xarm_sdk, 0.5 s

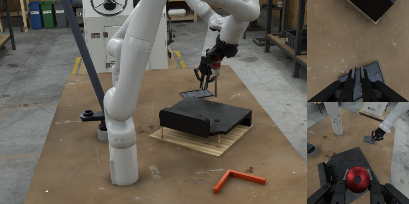R 433 -55 331, -19 64 -75, 91 40 11, 37. L 459 342 74, -22 -20 -95, -97 12 20, 10. Camera 100 -1606 814, 5 92 -38, 100 -7 -4
right.set_servo_cartesian([433.0, -55.4, 330.9, 171.7, -40.9, 119.3])
right.set_gripper_position(371)
left.set_servo_cartesian([459.4, 342.4, 74.4, 168.1, -13.0, -94.2])
left.set_gripper_position(100)

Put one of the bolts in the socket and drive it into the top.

right.set_servo_cartesian([410.3, -127.0, 296.1, 179.5, -35.4, 118.2])
right.set_gripper_position(274)
left.set_servo_cartesian([409.2, 392.4, 86.9, 172.6, 6.2, -86.2])
